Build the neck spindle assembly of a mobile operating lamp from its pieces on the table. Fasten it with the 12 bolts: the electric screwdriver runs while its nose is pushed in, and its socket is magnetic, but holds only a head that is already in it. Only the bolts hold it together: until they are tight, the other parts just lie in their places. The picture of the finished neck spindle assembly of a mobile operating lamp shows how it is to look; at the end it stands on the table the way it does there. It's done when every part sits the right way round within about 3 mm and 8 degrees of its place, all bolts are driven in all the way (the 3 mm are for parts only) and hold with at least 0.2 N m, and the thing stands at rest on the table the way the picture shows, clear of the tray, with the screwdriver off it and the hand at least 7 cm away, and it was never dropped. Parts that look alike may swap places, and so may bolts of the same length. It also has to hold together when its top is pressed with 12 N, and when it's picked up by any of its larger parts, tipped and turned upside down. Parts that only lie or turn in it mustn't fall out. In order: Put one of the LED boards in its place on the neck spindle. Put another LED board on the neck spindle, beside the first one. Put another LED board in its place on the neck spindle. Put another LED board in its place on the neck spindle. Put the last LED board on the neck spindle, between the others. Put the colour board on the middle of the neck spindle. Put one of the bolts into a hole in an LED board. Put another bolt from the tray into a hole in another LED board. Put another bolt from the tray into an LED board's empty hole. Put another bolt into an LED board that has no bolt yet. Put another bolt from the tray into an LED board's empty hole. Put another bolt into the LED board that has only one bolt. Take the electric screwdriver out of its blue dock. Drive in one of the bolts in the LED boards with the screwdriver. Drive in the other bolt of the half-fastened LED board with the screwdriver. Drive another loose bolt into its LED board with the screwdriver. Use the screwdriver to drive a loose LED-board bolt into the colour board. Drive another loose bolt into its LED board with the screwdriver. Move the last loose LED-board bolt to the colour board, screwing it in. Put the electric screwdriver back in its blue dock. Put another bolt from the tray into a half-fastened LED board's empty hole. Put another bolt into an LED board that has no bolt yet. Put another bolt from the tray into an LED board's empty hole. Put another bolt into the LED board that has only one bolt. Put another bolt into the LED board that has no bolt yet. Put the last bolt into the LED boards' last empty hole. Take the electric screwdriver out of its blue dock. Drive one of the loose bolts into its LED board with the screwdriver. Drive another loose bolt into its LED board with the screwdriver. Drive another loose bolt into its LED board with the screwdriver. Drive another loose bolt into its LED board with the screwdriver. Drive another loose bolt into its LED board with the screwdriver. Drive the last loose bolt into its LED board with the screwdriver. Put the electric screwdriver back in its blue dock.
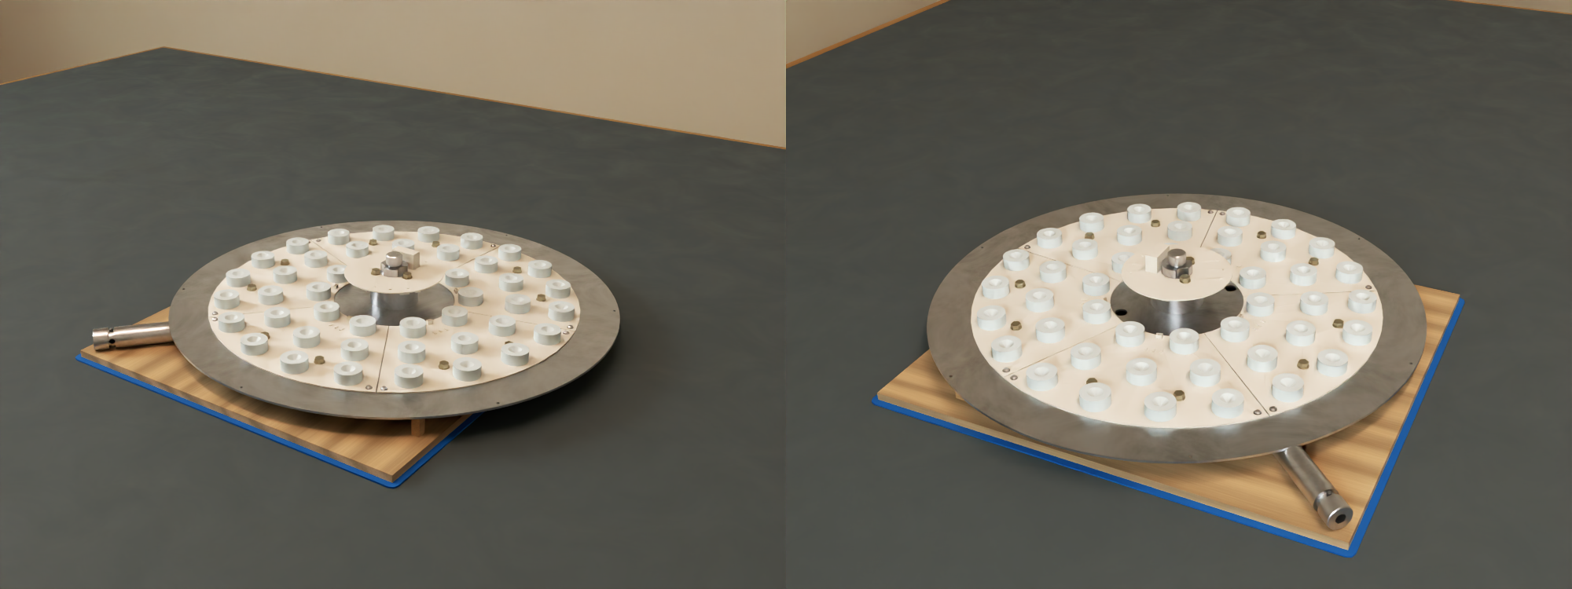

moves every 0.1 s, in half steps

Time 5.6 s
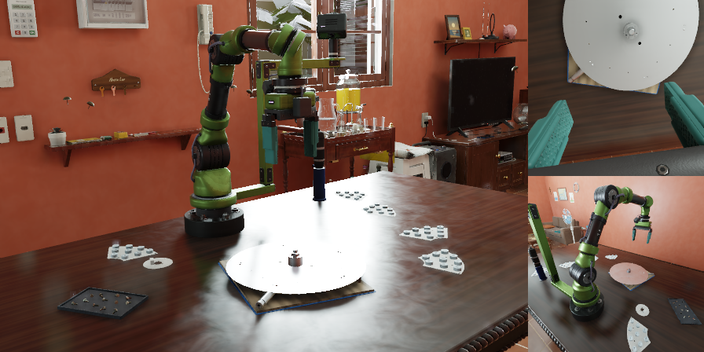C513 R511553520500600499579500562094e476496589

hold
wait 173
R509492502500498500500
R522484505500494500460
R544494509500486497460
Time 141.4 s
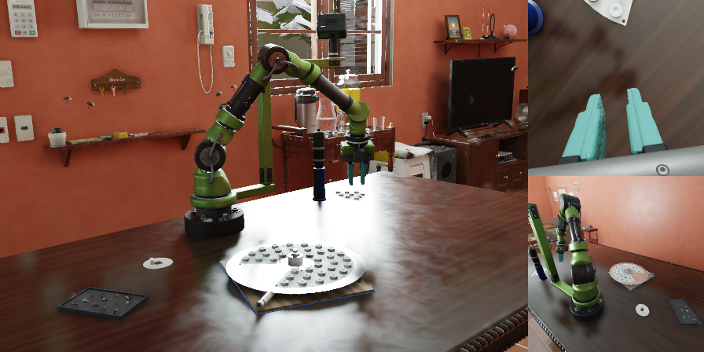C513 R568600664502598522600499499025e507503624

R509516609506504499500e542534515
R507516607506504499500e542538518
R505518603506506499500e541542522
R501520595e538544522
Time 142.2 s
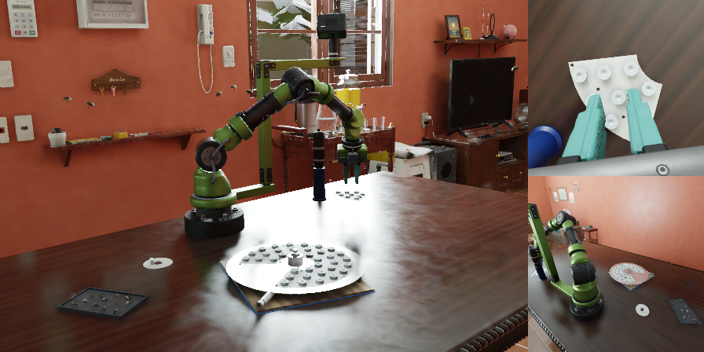C513 R570609702502596528600500493025e523521632

hold
R500502500
hold
R500500500
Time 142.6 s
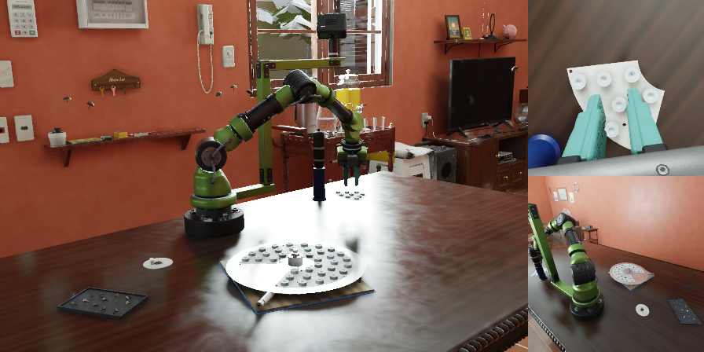C513 R571610703502596528600500493025e524522633

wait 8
R500502500
R500510497e508508493
R501518496
R500522497e512516494
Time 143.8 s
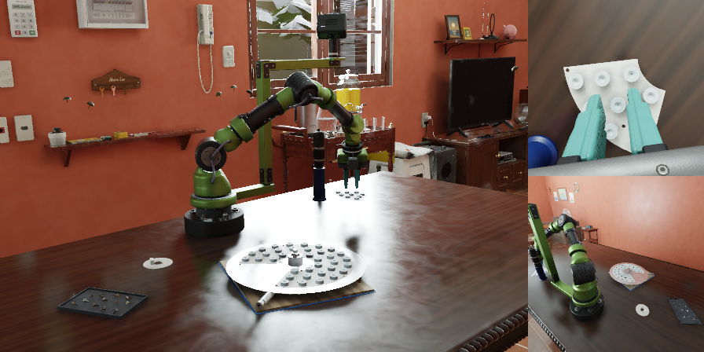C513 R571612702502596528600500493025e525524632

R500524500
R500522500498500499500e511518496
R502518501
R502512501
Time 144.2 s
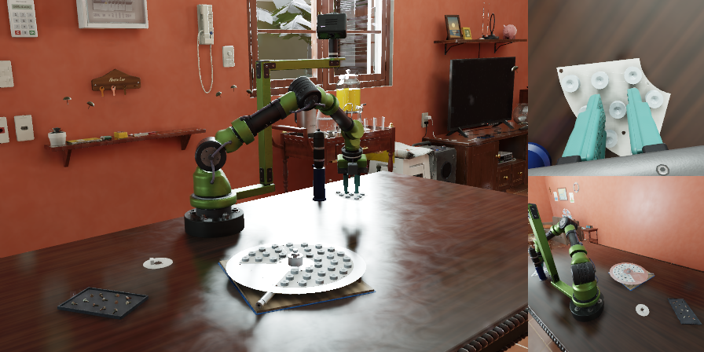C513 R571617702503596527600499493025e527527631

R500506500e508510493
R500504500
R500504500
hold
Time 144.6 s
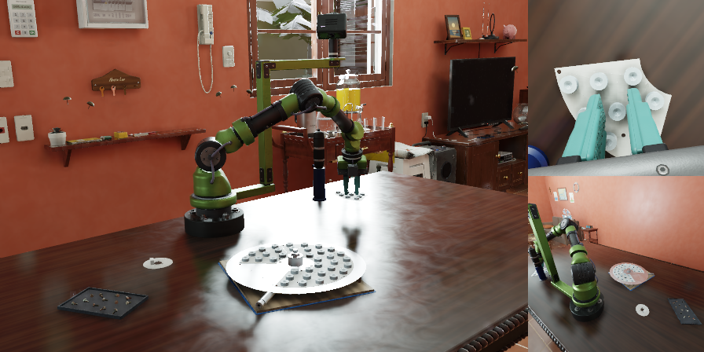C513 R571618702503596527600499493025e528529630

R500502500
R500500500500500500475
R500500500
hold
hold
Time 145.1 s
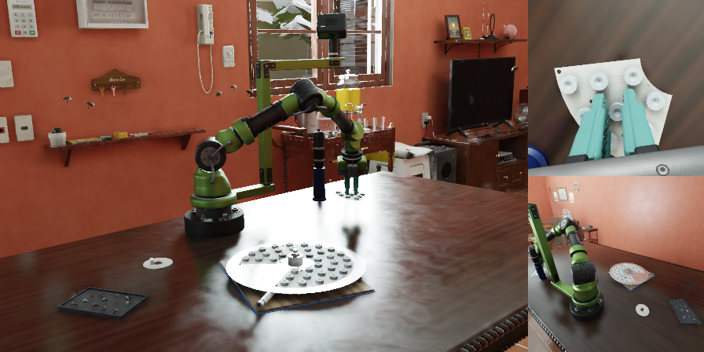C513 R571618702503596527600499493016e528529630

hold
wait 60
R500498500
R501484498
R504466495
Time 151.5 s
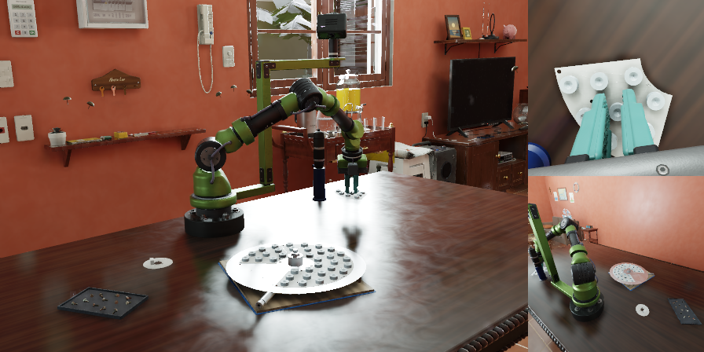C513 R571616702503596527600499493016e528528630

R510448480496500502500
R517440460492500504500
R527444437489498504500
R533454419489498504500
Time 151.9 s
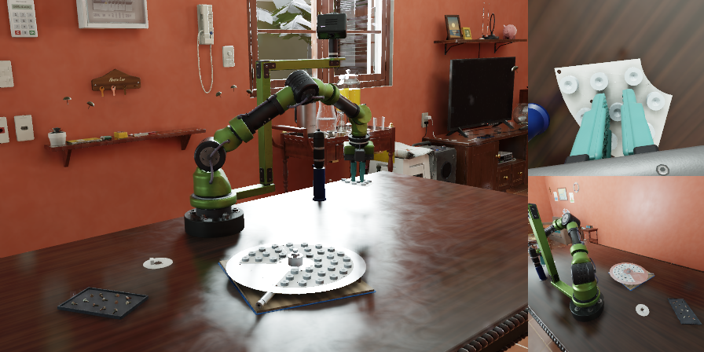C513 R576604691500598521600501494016e525523627

R533460409486500504500
R531462405486500504500
R530466404486498504500e495492471
R527470401486498504500
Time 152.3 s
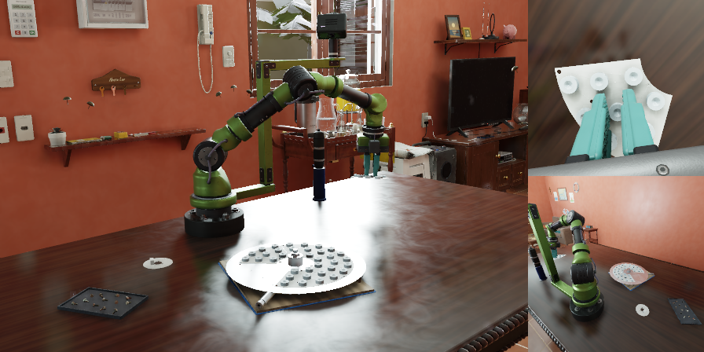C513 R582596670497599512600503494016e523519620

R518474402486500504500
R514476401488500503500
R509478398488498503500
R506482393489498504500
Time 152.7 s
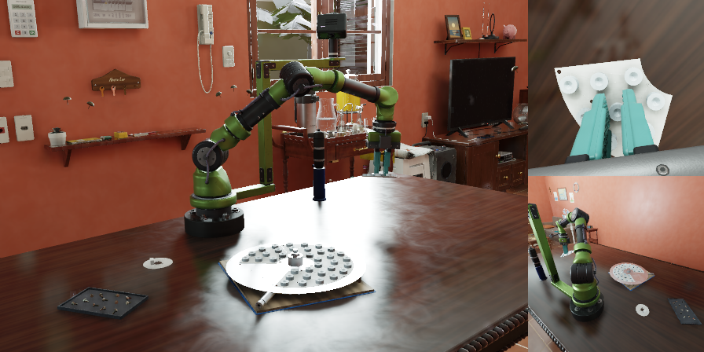C513 R585591648495600503600505495016e520516614

R501484392490500503500
R498486392490500503500e484490459
R493486395492498504500
R489488397492498504500
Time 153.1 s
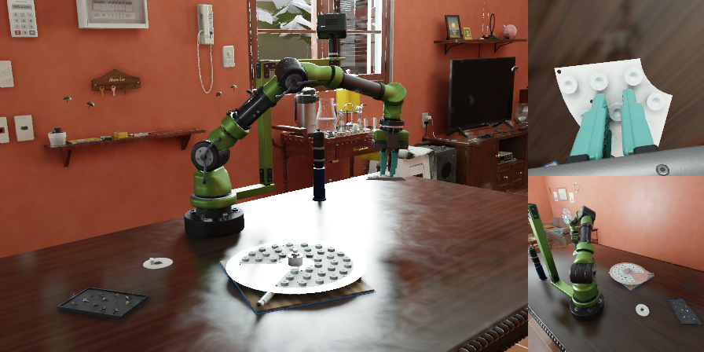C513 R584588624493600496600507495016e516514606

R488488396493500502500
R485490396494500501500
R478492396496500502500
R472492397496500502500
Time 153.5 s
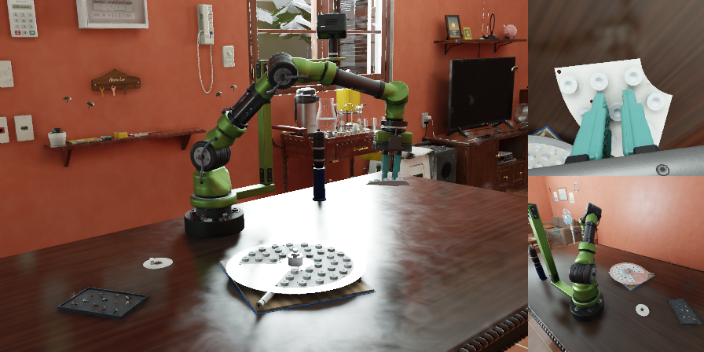C513 R581586604492599493600508495016e510510598

R466496397
R460500399499498502500
R455498406e462486465
R454494413
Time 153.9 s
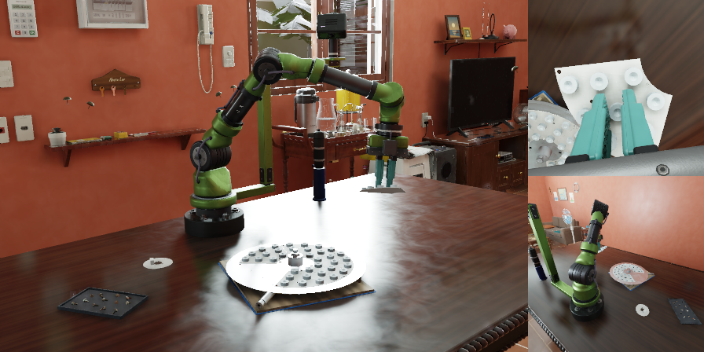C513 R572585582491599492600509496016e502507591

R450498415500500500500
R444504415503500500500
R442506419
R442504421504500498500
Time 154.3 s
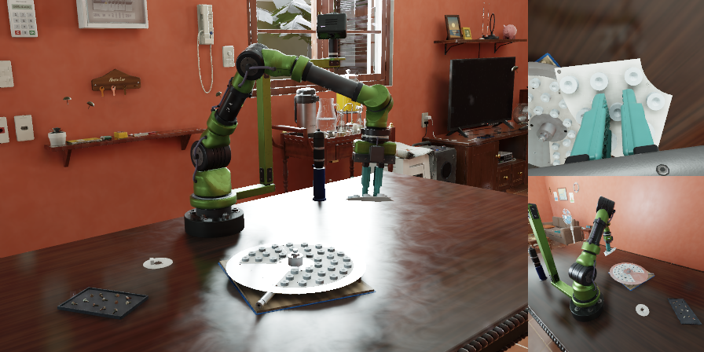C513 R559585562492599493600508496016e493504586

R435502424506500499500e455494473
R428502426508500499500
R426504429508498499500
R424508432508500499500
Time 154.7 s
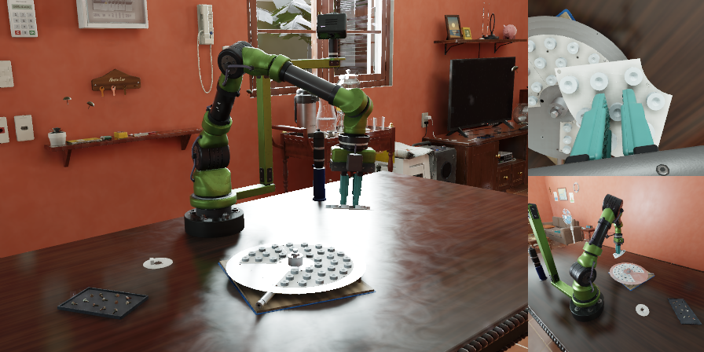C513 R543586546493600499600507497016e483502581

R421510438510500497500
R418512446511500496500
R413516452512500497500
R409520457515500497500
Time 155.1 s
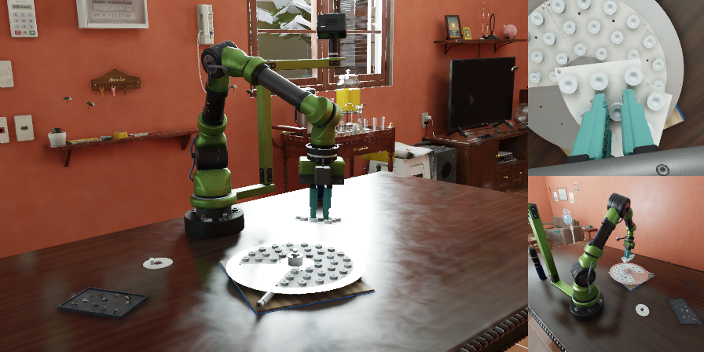C513 R524589534496600508600504498016e474502577

R410526462517500495500e453510473
R412532466517500495500
R413538472517500495500
R415542479517500495500
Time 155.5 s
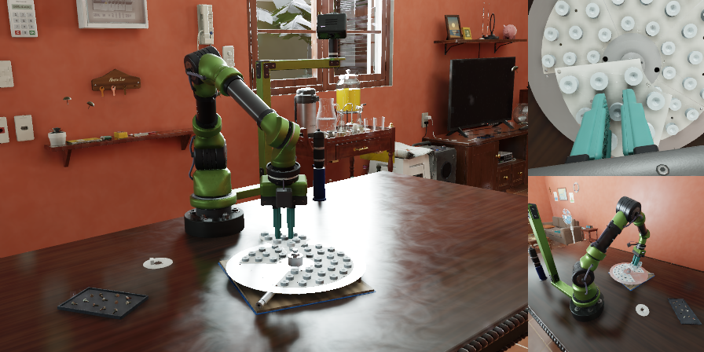C513 R505597527500598521600500498016e464505571

R430548486512500497500
R451552492510500497500
R471548495506500499500
R486536499503500500500
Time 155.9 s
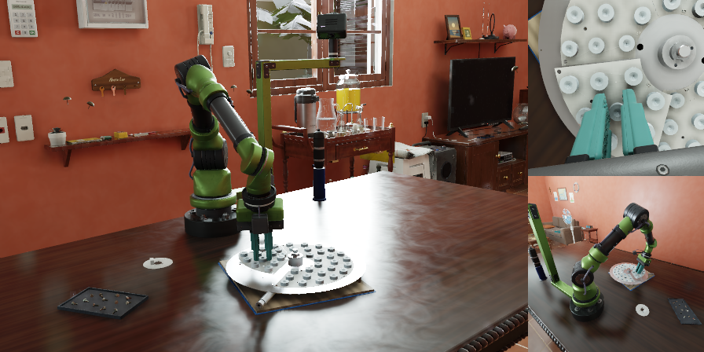C513 R495607525502596527600499498016e459510565

R496520502
hold
hold
hold
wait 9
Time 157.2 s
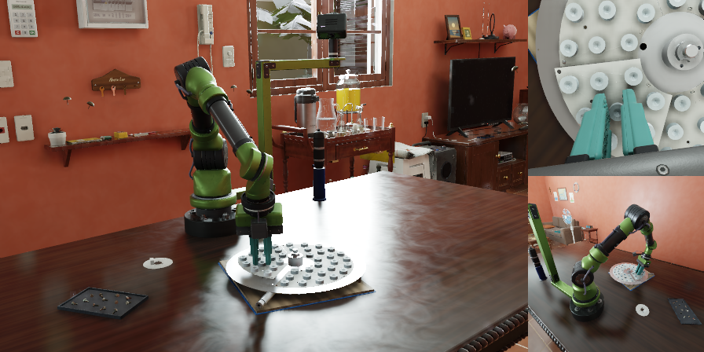C513 R495609525502596527600499498016e459511564

R500504500
R500508500
R500510500
R500510500
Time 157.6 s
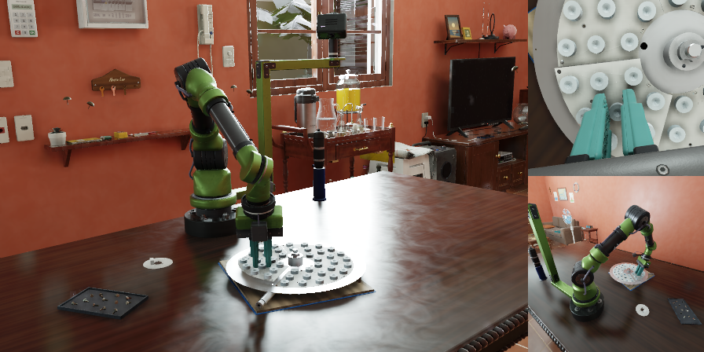C513 R495611525502596527600499498016e459512564

R500508500
R500508500
R500506500e494504495
R500504500
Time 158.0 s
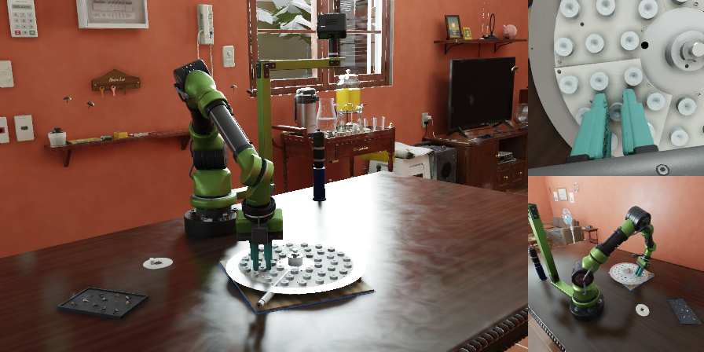C513 R495612525502596527600499498016e459513563

R500504500
hold
R500502500
R500502500
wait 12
R500502500500500500515
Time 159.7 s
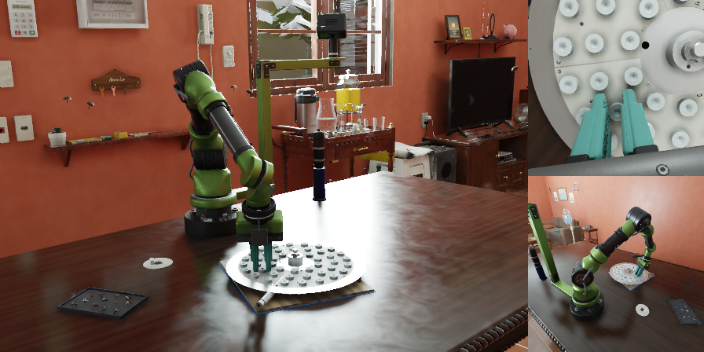C513 R495613525501596527600499498016e458513562

R500502500500500500509
hold
hold
R500498500
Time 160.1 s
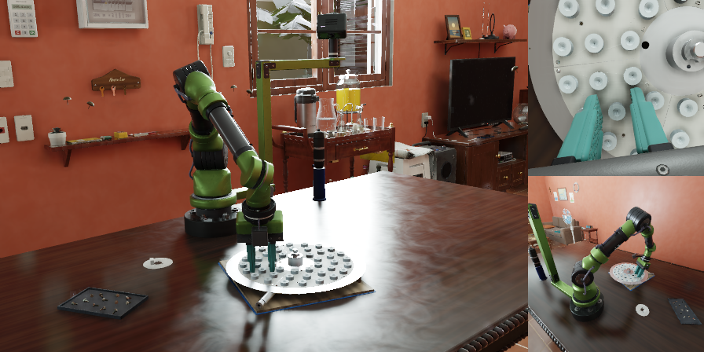C513 R495613525501596527600499498031e458513562

R500494500
R500488500
R500486500
R500486500
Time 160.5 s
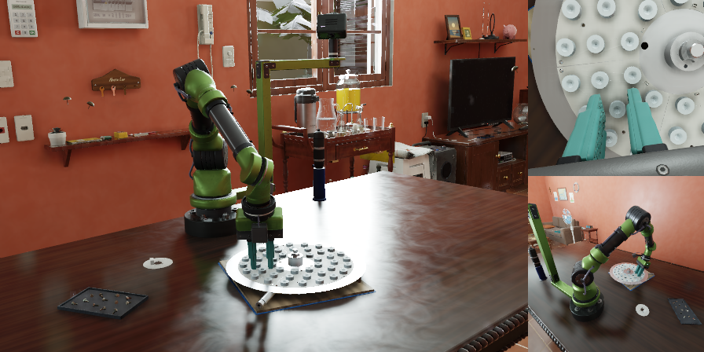C513 R495611525501596527600499498025e458512563

R498486499
R498490499
R500494500
hold
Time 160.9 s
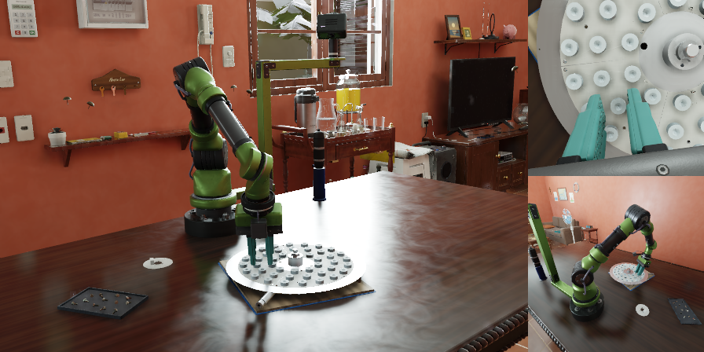C513 R495609525502596527600499498025e458511564

R500500500
hold
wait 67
R499494502
R496480502
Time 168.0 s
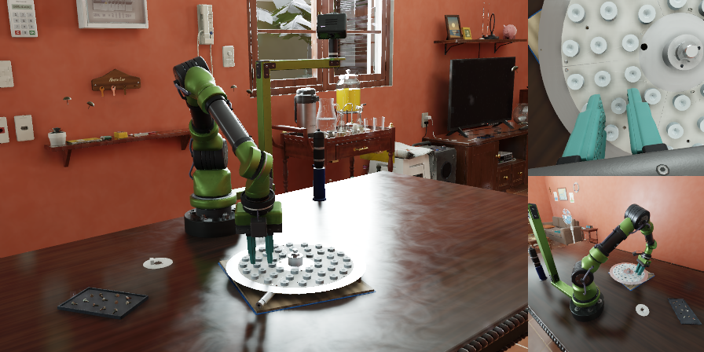C513 R494608526501596527600499498025e458511564

R482470506496504502500
R458470515495512503500
R434474522493518505540
R418478527491520505540
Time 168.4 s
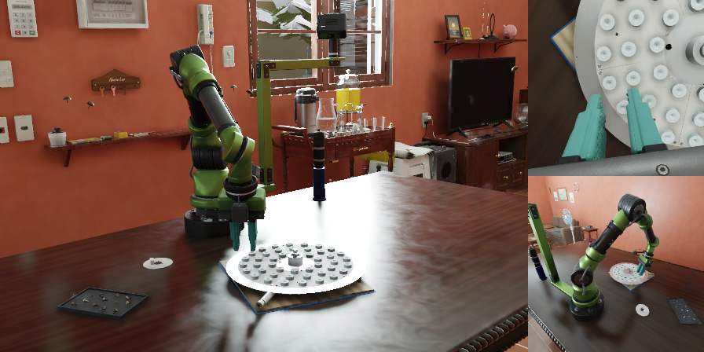C513 R484602529501597523599501488025e455504573

R411486532491522505540
R412494535491524505540e503462564
R413500536489526507538
R416502538488524506500e511472557
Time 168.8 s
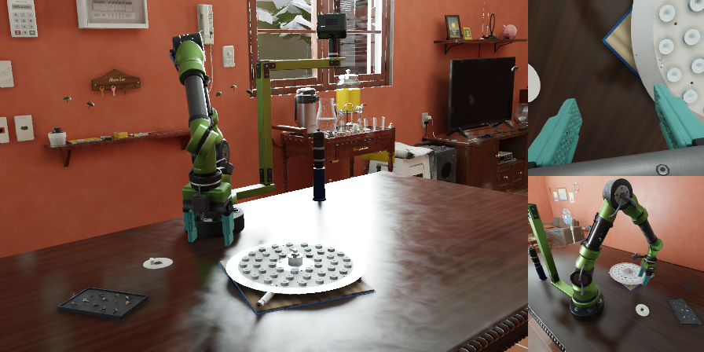C513 R464601537501599514595504470082e454495587

R417506541489524504500
R415508543490524503500e504482547
R414512544490526503500
R420516544489524504500e502490530
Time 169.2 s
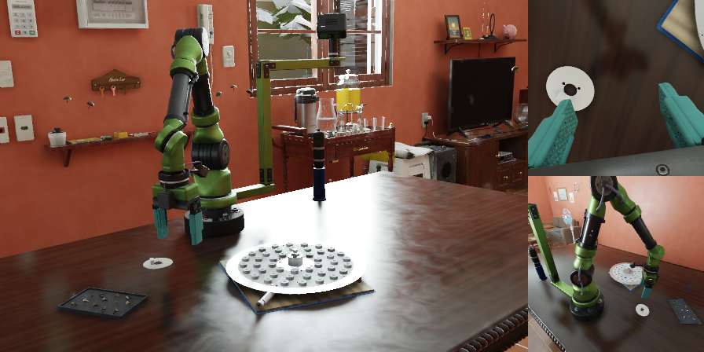C513 R448602545501600507589502454084e455491597

R428520540490522503500
R444526535493520502500
R458530528493516502500e497502495
R474530517496508502500
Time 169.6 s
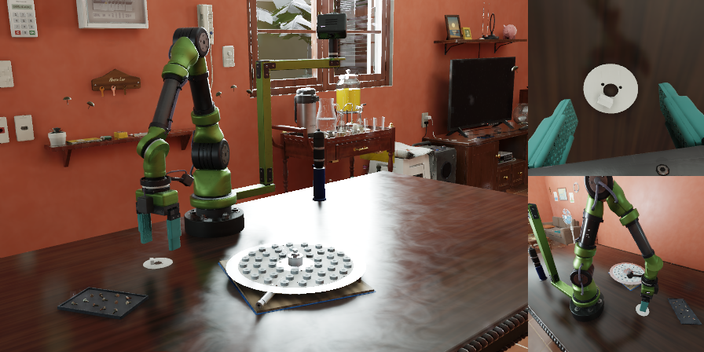C513 R434609554500600500581500441084e454491599

R485522509
R493512502500502500500
hold
hold
hold
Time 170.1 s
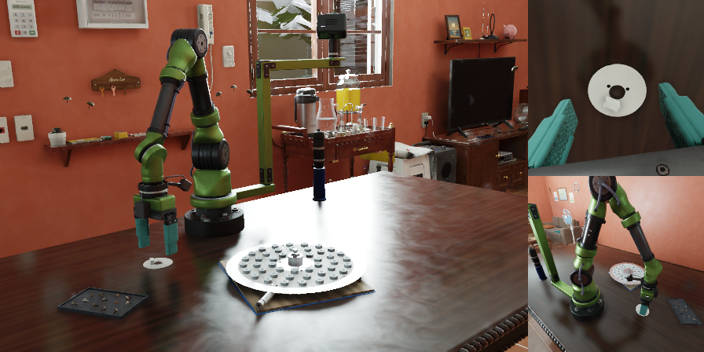C513 R433611554500600499580500440084e453492597

hold
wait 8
R500502500500500500495
R500508500
R498516499
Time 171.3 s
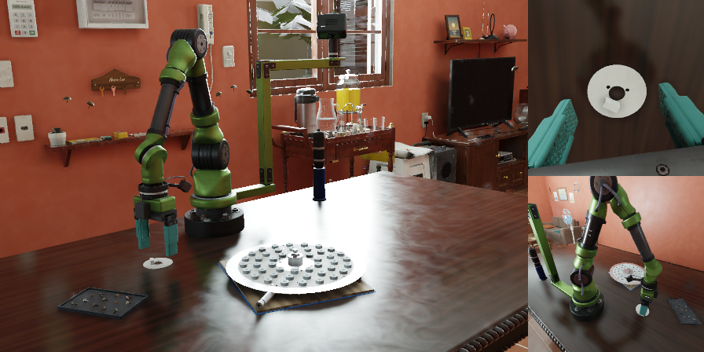C513 R433612554500600499580500440083e453492596

R497522498500500500505
R498524496
R498522496
R500518497
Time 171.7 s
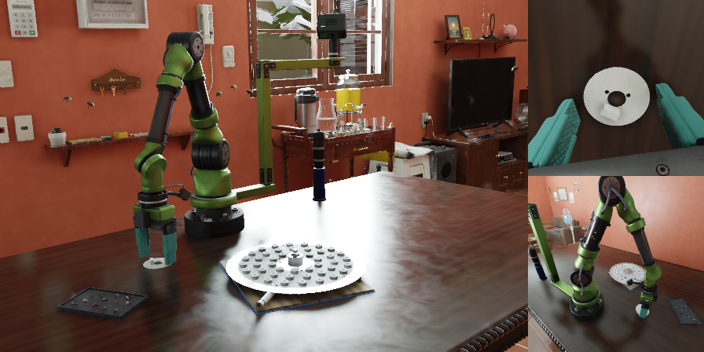C513 R432617553500600500580500440079e451494591

R501516498
R500512500
R500508500
R500506500
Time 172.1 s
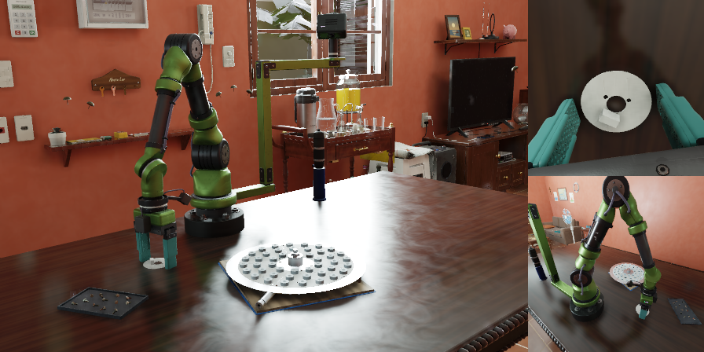C513 R432620553500600500580500440079e450495589

hold
R498500499
R498500499500498500460
R498500499500500500460
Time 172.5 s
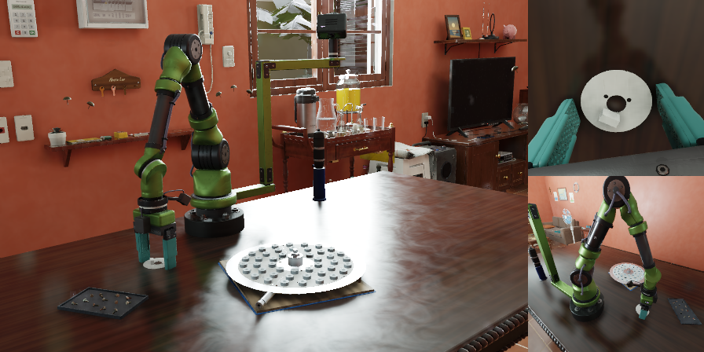C513 R432620553500600500580500440079e450495588

R500500500500500500460
hold
R501500498500500500460
R500500500500500500490
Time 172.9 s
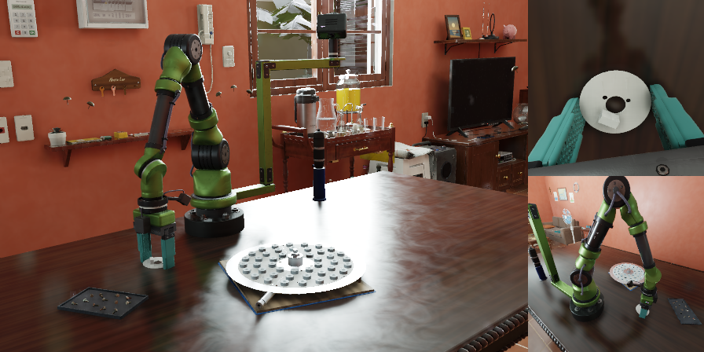C513 R432620553500600500580500440068e450495588

R500500500500500500490
R500500500500500500490
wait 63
R502486501
R504470501
R517456495500510500500
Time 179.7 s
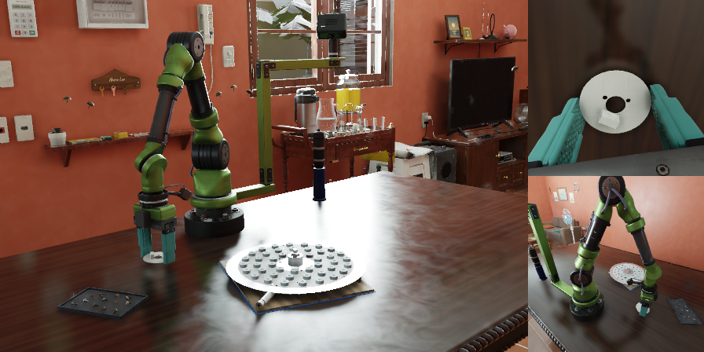C513 R433615553500600500580500439068e451494591

R533450488500522500500
R546454480500530500500
R557464476500534500500
R564472477501538498500
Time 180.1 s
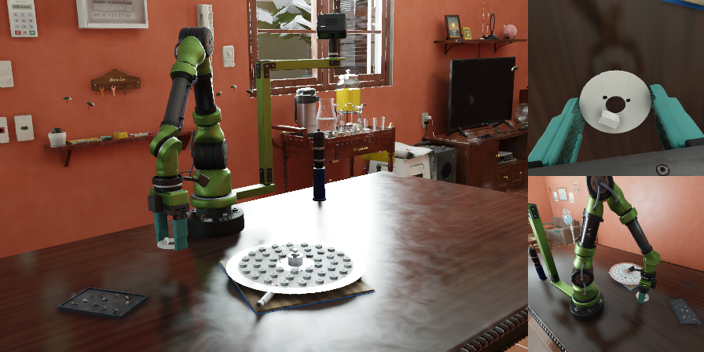C513 R444606548499600500563500423068e457491599

R567476476501538498500
R569480478498538499500
R569484480498536499500
R569484480500536500500
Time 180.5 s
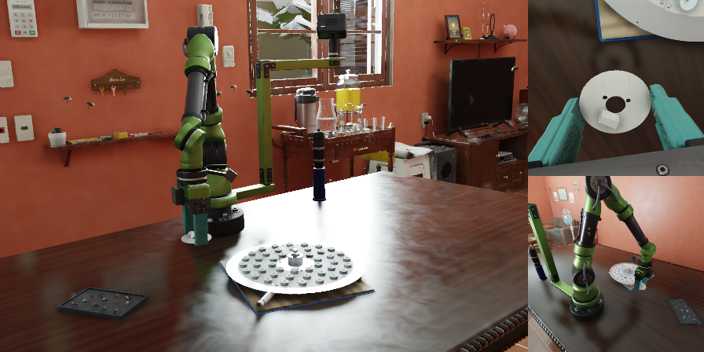C513 R457602544500600499542499409068e461490600

R565486482500538500500
R562488483500538500500
R562490483498538499500
R566492484498538499500
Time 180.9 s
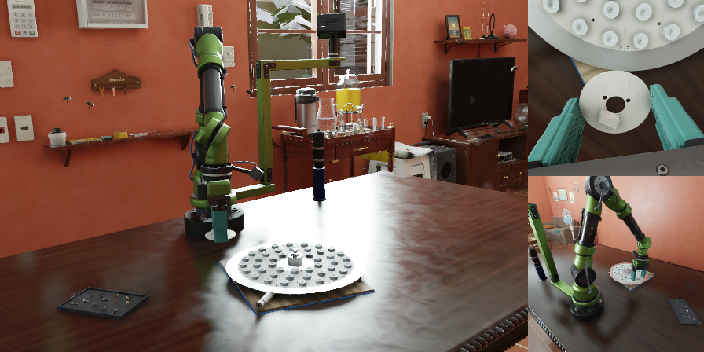C513 R473599540500600499511499401068e465491599

R571492484500538500500
R572494486500536500500
R571494487498536499500
R571498487498538499500
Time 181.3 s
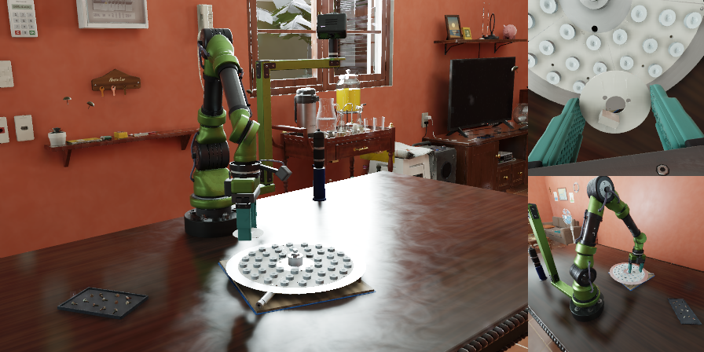C513 R489598537500600499483499401068e470492596

R571502487498538499500
R571504490500538500500
R572506493501536498500
R563514494498532499500
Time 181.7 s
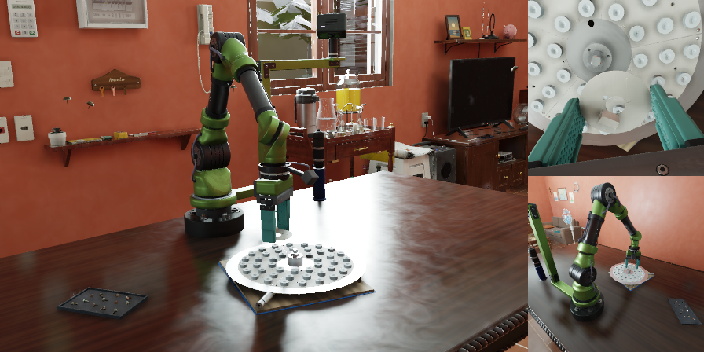C513 R505599535500600499457499410068e477495592

R552520492498528499500
R538524494498520499500
R524526499500512500500
R513518500500506500500
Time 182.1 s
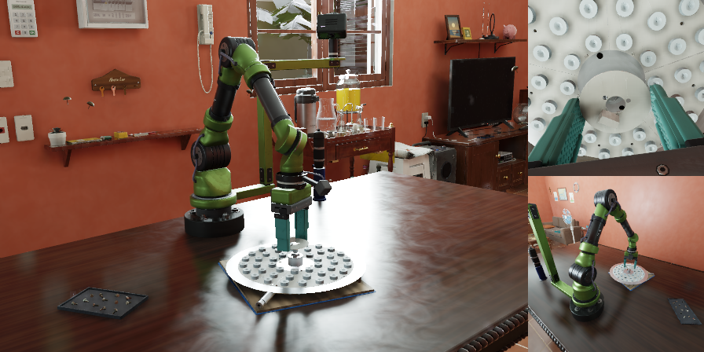C513 R512604534500600499445499417068e483498588

hold
hold
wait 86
R500502500
R500504503500502500500
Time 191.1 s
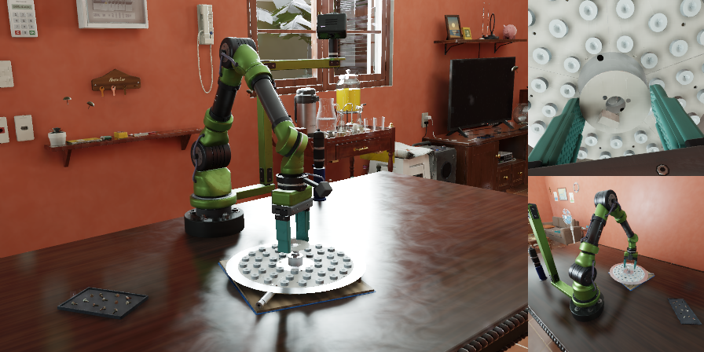C513 R512605534500600499445499417068e484499588

R502508504
R505510504
R505512504
R503510502
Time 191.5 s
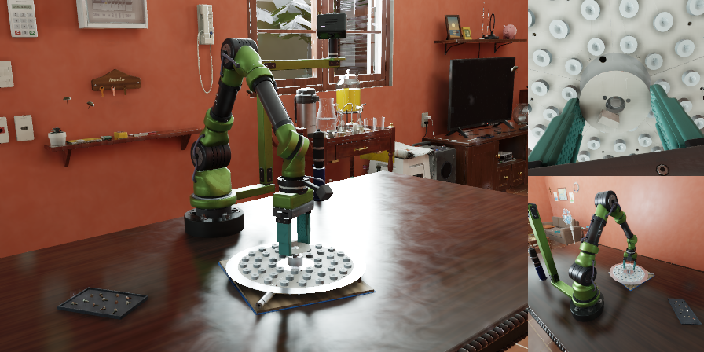C513 R513607535500600499444499417068e484499587

R500508500
R500508500
R501508498
hold
